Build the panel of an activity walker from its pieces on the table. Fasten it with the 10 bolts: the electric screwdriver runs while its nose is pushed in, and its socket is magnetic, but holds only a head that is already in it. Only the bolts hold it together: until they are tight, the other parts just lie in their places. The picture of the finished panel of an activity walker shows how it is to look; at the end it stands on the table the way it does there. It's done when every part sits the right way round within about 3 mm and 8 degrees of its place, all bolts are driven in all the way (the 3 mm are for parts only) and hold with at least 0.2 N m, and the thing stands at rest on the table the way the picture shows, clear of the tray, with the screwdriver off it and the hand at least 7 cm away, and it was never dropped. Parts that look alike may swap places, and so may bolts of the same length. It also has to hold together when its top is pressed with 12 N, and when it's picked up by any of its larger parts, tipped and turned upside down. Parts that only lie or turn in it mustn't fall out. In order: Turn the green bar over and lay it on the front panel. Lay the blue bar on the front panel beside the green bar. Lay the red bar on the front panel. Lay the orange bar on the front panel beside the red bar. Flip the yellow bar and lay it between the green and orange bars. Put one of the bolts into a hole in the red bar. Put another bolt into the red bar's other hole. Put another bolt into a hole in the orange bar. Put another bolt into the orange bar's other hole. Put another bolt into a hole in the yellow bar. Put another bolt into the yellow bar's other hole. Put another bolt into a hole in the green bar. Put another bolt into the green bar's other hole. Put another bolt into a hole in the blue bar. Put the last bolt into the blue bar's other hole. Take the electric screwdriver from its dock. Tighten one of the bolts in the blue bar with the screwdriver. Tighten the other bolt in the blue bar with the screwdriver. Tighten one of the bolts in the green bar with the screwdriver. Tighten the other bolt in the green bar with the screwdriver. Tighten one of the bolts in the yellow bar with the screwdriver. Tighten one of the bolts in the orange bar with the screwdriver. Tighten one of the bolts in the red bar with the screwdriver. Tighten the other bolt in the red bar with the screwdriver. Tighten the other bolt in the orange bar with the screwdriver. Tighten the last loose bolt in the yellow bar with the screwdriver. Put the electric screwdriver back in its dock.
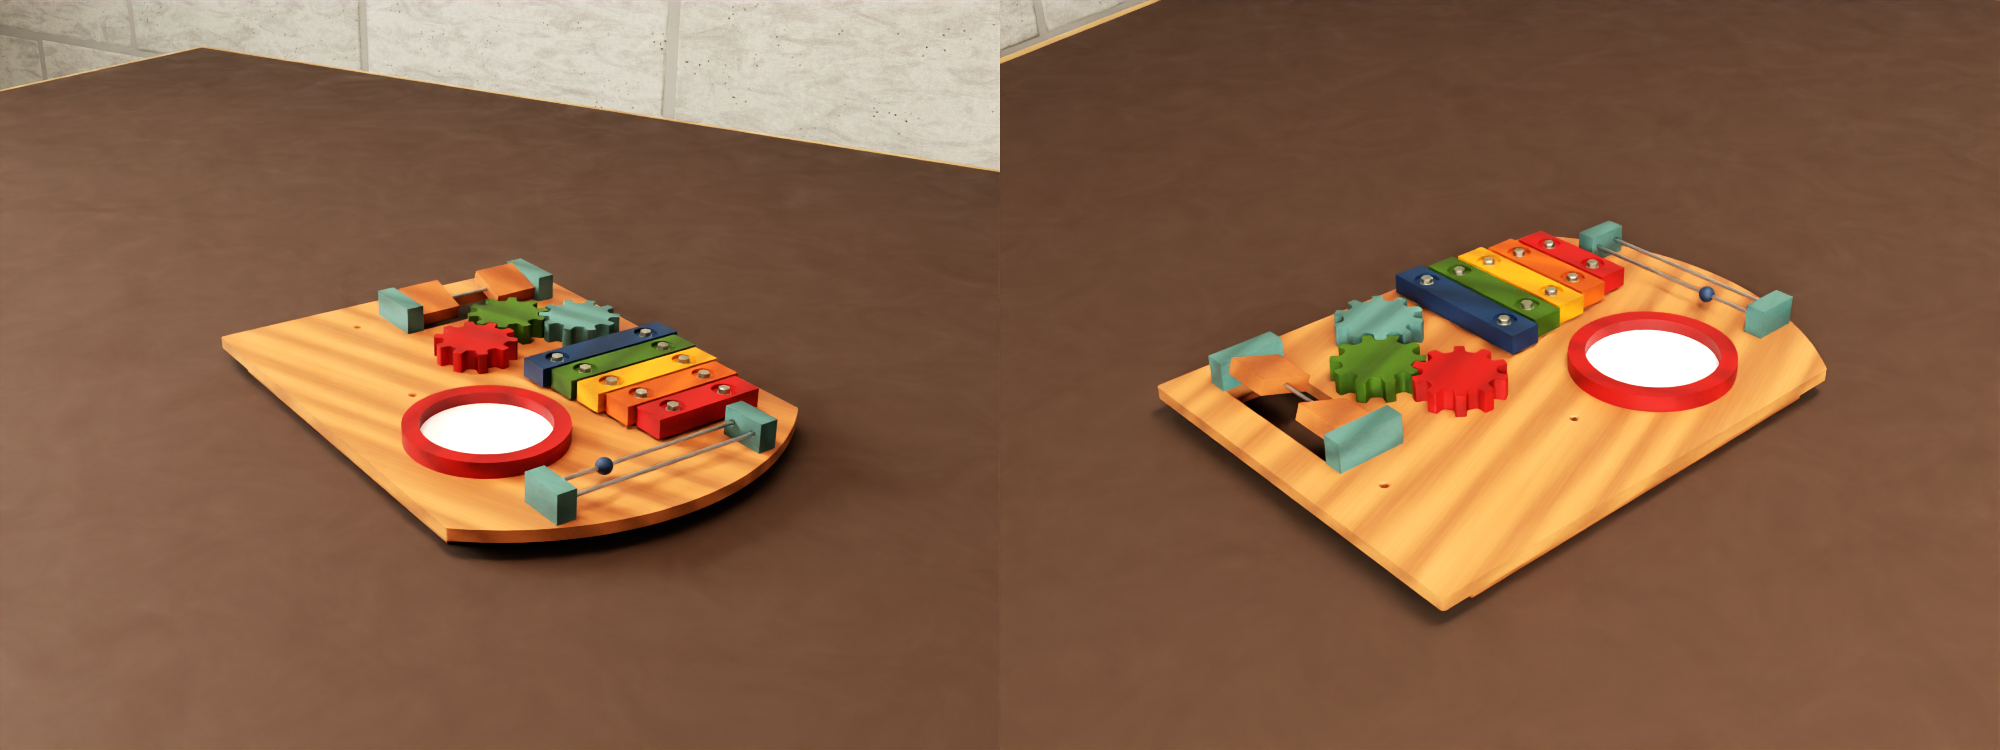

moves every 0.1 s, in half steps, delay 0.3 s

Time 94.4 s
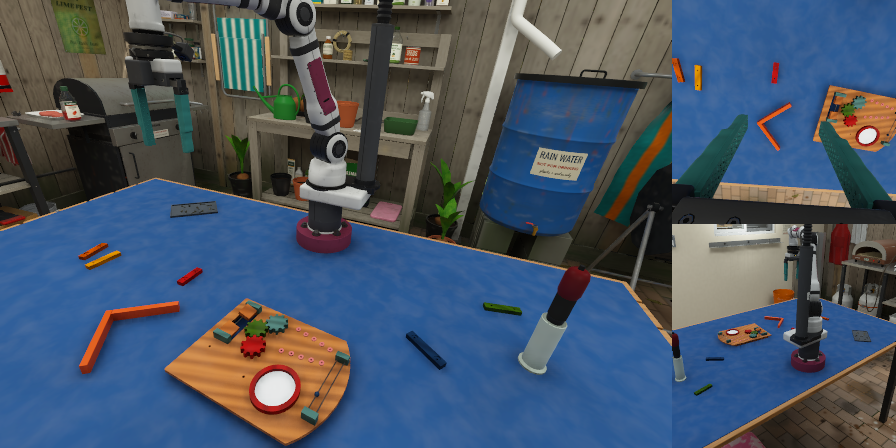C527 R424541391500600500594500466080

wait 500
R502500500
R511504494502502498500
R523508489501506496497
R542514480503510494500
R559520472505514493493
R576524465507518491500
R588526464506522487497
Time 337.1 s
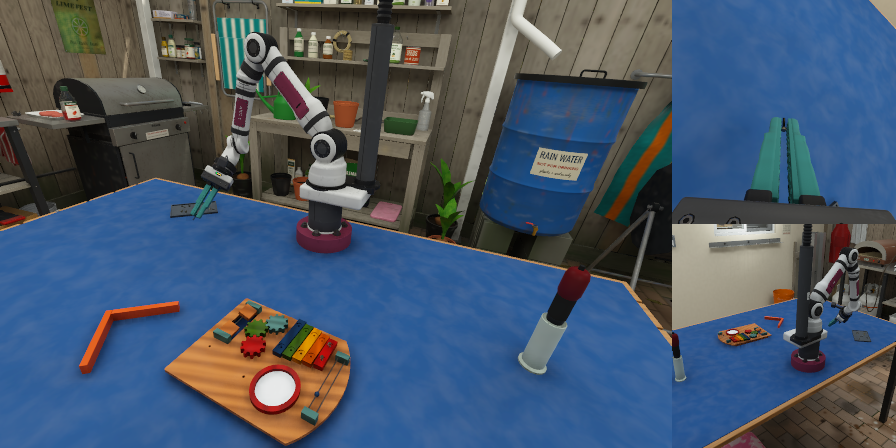C527 R405605445466571438410457501006

R546492409513436522500
R548492411511434523500
R551492414509434525500
R553494418507434525500
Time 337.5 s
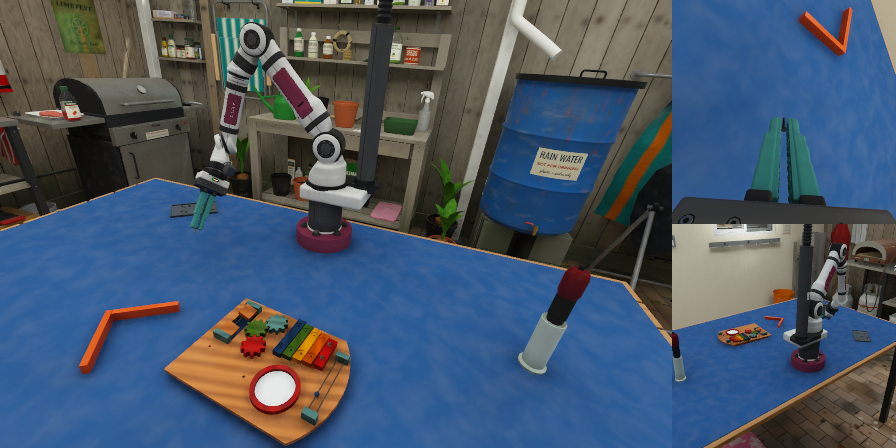C527 R414603424485575436429447455006

R554494422505434525500
R554496422503434524500
R554496424501434524500
R556496426500436526500
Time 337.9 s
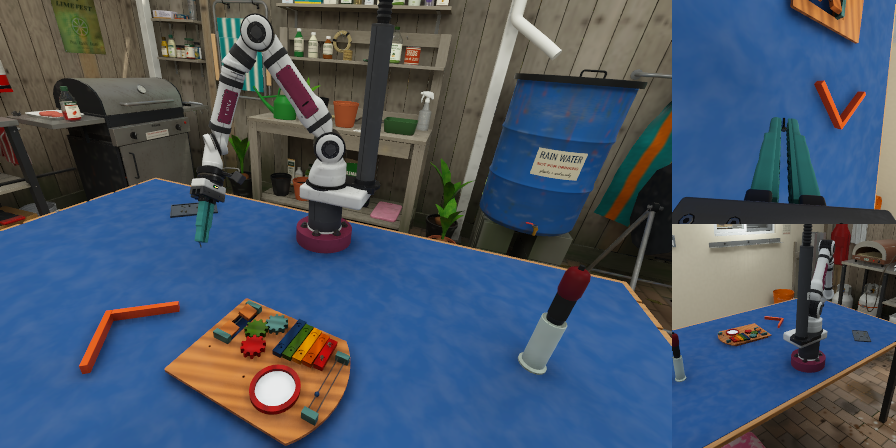C527 R425602406501579439469442424006

R559498429500436526500
R559498429498434527500
R559498431495434525500
R562500433495436525500
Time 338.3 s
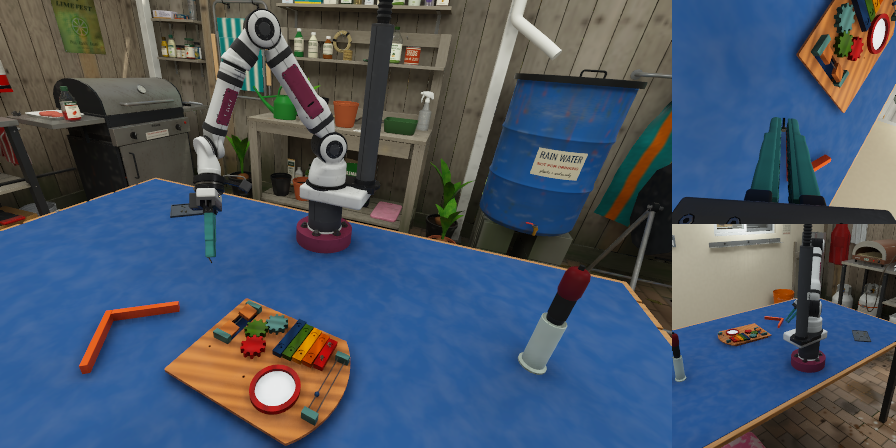C527 R438601390514582445520443420006

R566500435493436525500
R568500434491436525500
R570500436489434526500
R570500438489434524500
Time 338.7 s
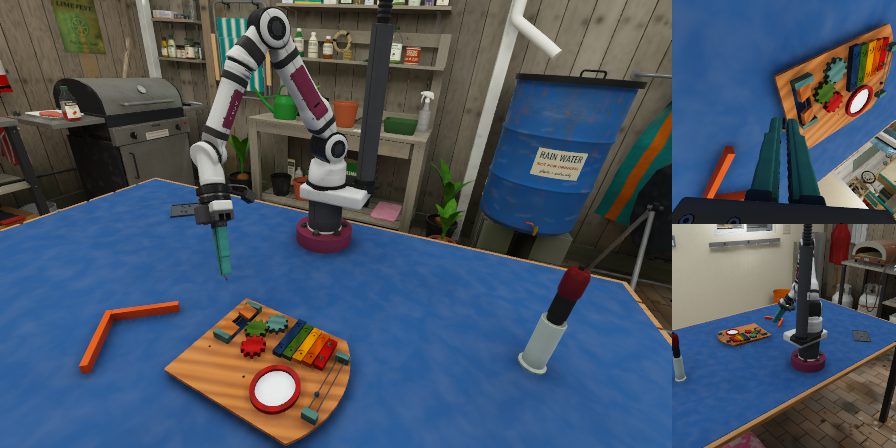C527 R451601375522585453565451442006

R572502438489436524500
R574502439487436524500
R577502443485436524500
R580502447485436522500
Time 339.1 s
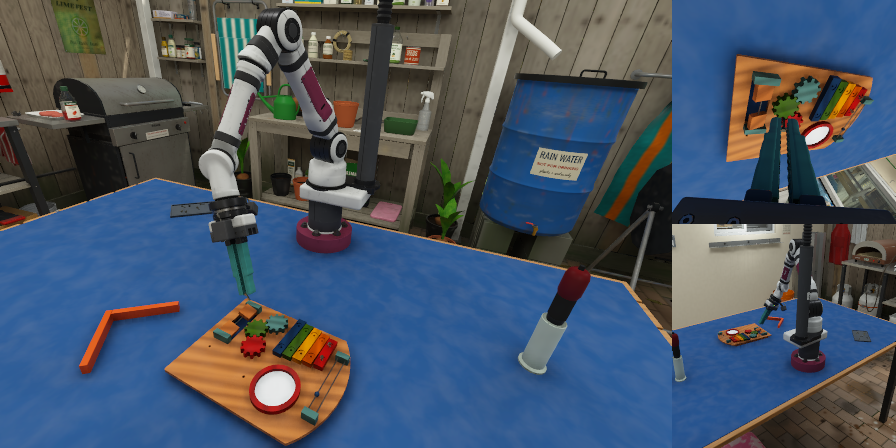C527 R466601361527588460592464484006

R580506449485438522500
R576510451485442520500
R565516461486450516500
R549524471487462512500
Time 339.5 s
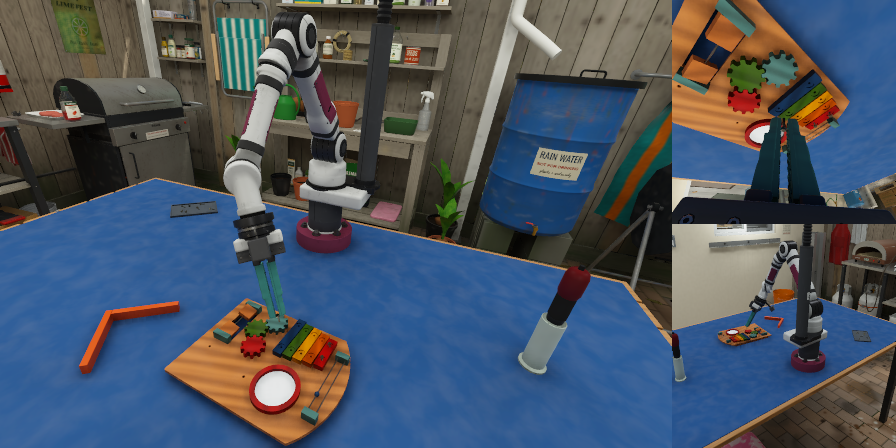C527 R483602349528589465593483531006

R530528482491476507500
R513528492
R504522497498498502500
R500514498
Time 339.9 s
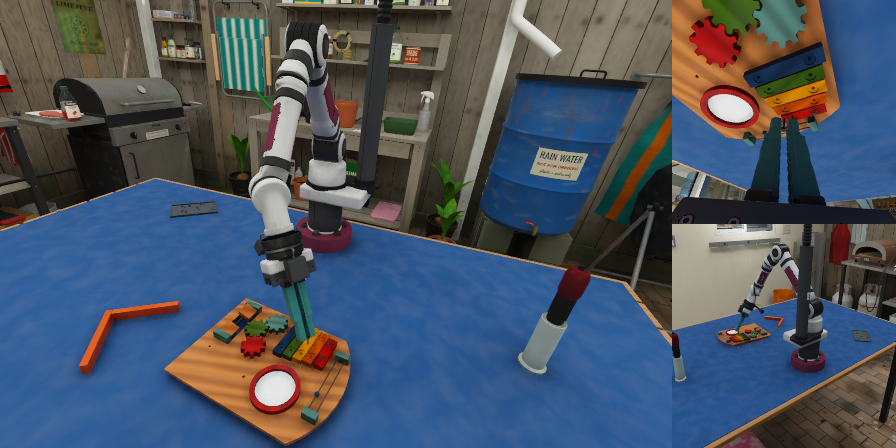C527 R495607342529590467579497561006

R500506498500500500500
hold
hold
hold
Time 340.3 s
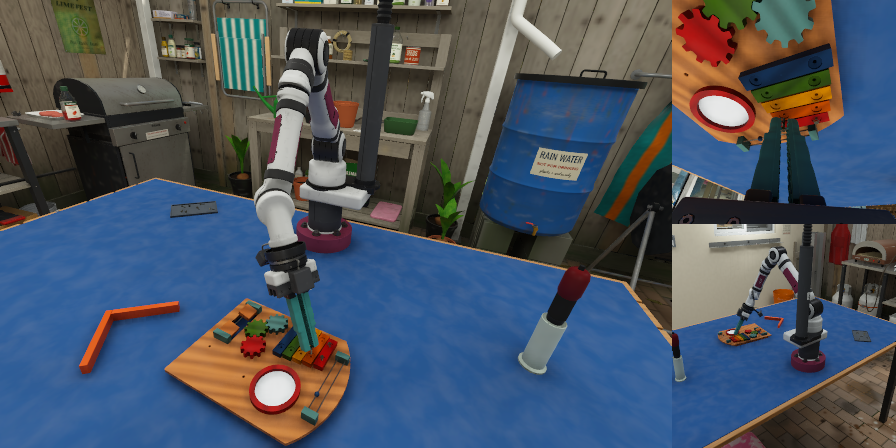C527 R496611341529590466578499563006

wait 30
R500502502
R500504502
R500506500
R500508500
R500508500
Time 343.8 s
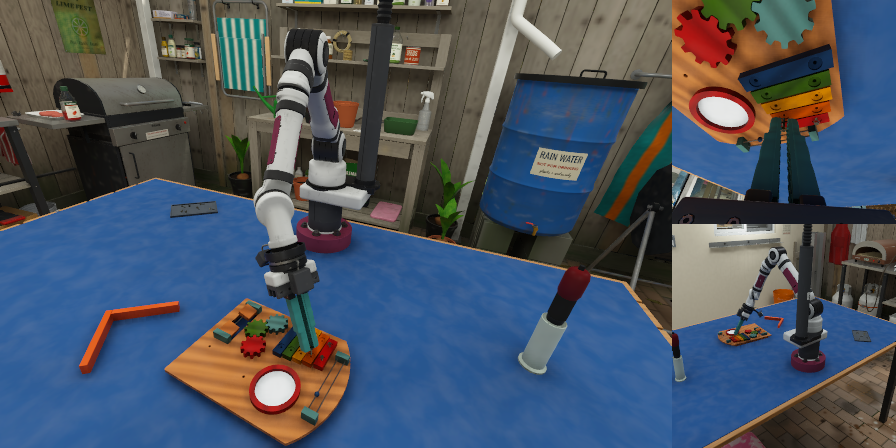C527 R496611341529590466578498563006

R500506500
hold
hold
hold
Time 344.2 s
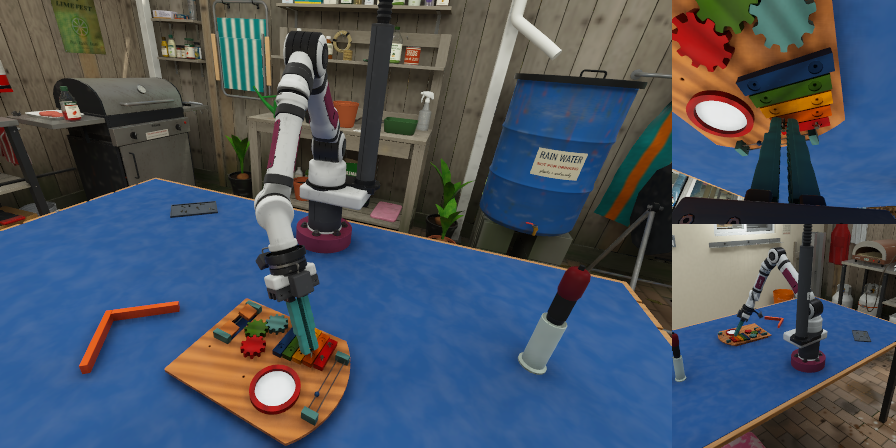C527 R496613341529590466578498563006

hold
hold
hold
R500502500
R500506500
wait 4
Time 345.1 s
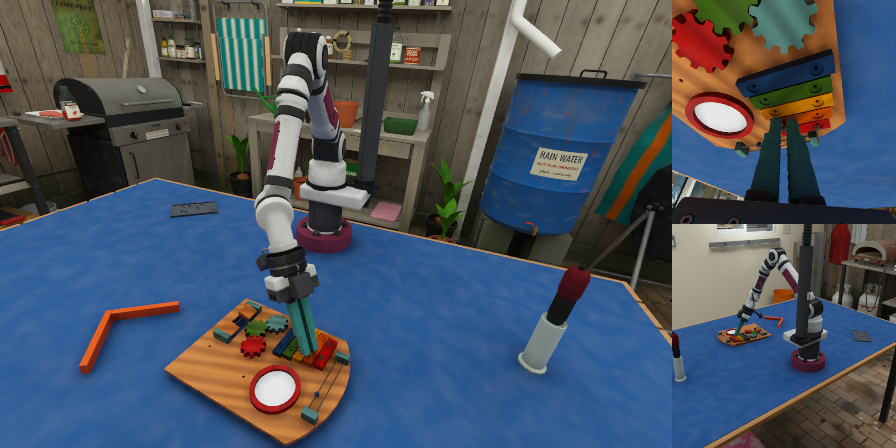C527 R496614341529590466578499563006

hold
R502500500500500500509
hold
R500500500500500500515
R500500500500500500504
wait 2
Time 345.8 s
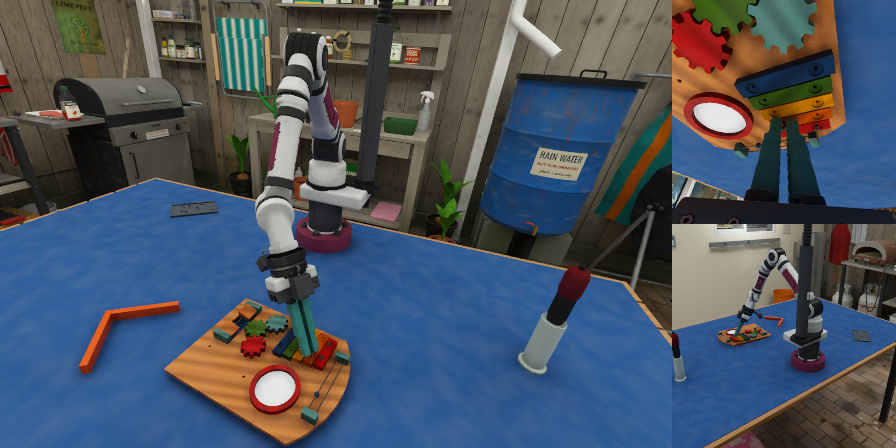C527 R496614341529590466578499563006

hold
hold
hold
hold
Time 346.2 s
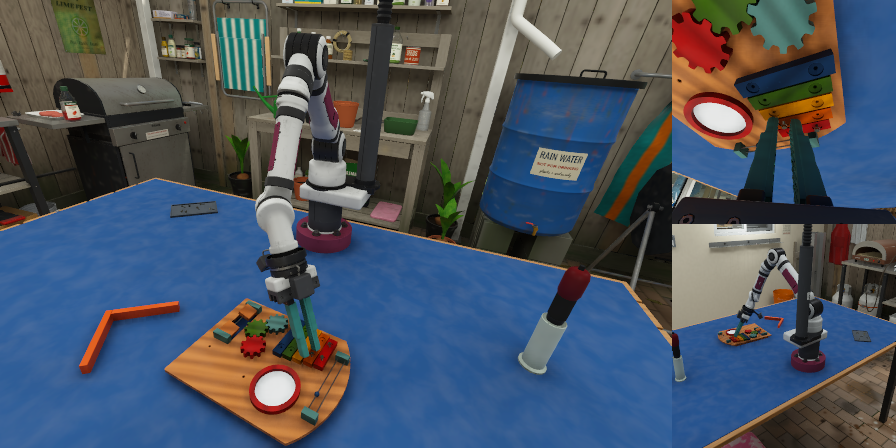C527 R496614341529590466578499563010

hold
hold
hold
hold
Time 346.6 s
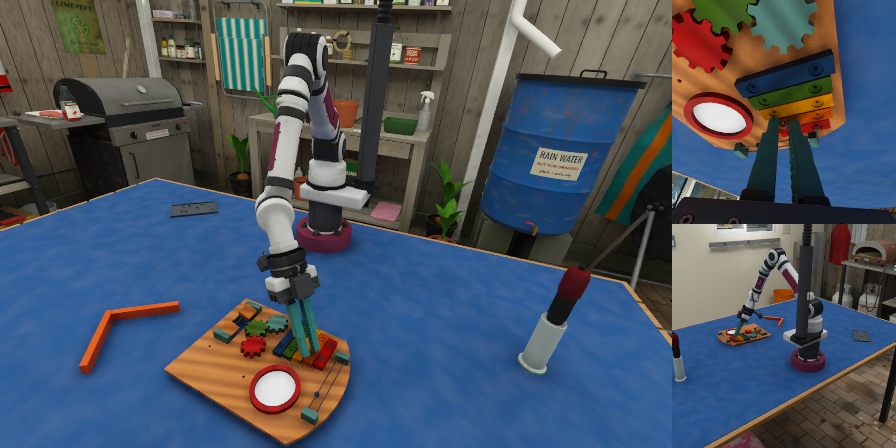C527 R496614341529590466578499563010

hold
hold
hold
hold
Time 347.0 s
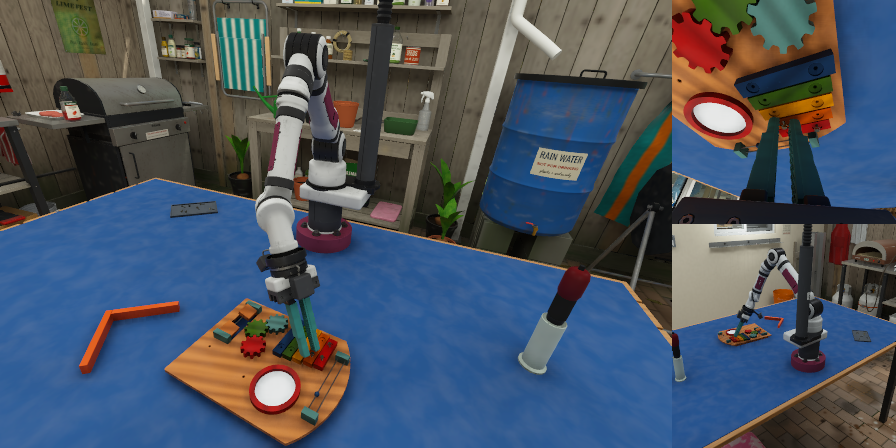C527 R496614341529590466578499563010

hold
hold
hold
hold
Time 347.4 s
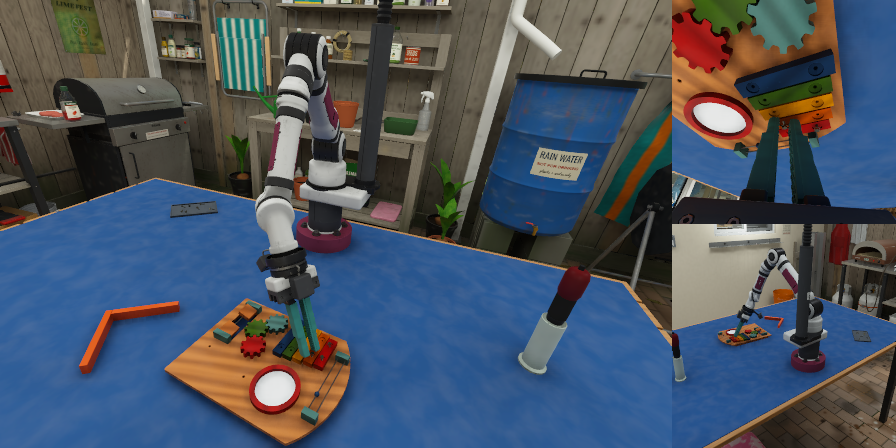C527 R496614341529590466578499563010

hold
hold
hold
hold
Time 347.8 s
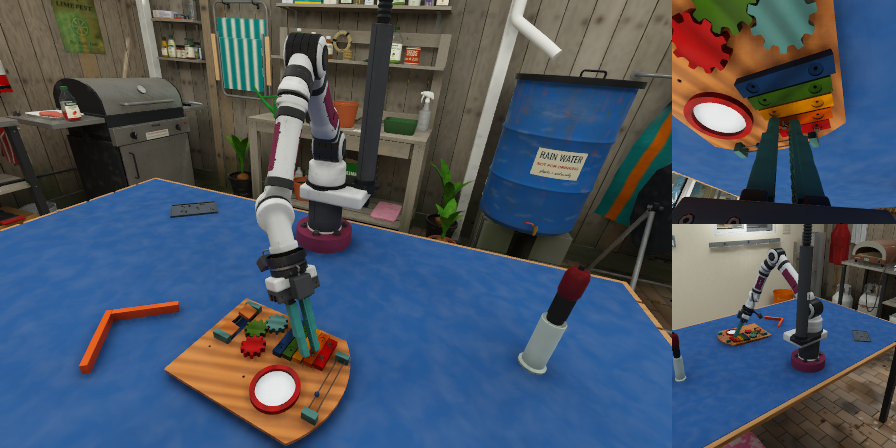C527 R496614341529590466578499563010

hold
hold
hold
hold
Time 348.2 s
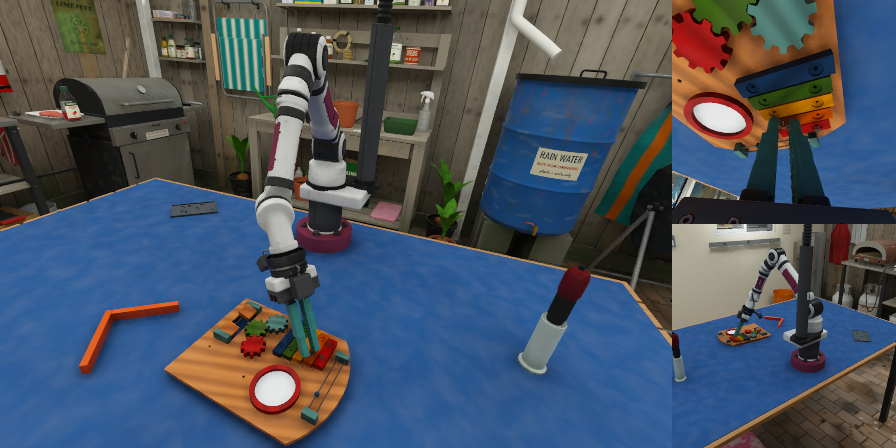C527 R496614341529590466578499563010

hold
hold
hold
hold
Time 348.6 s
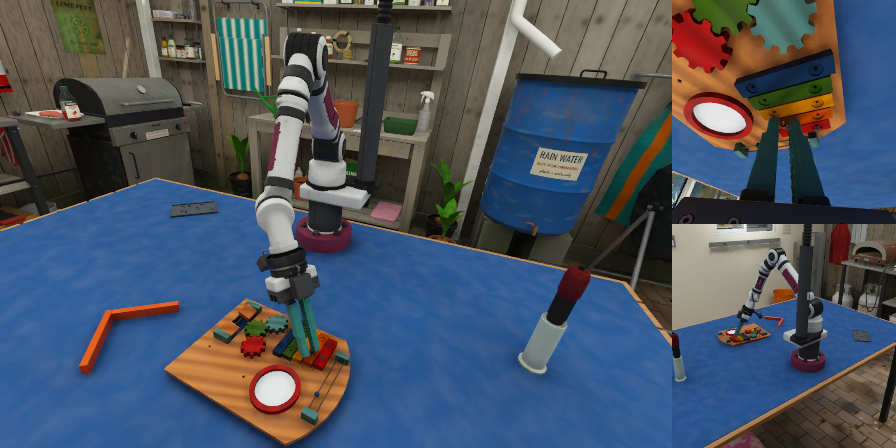C527 R496614341529590466578499563010

hold
hold
hold
hold
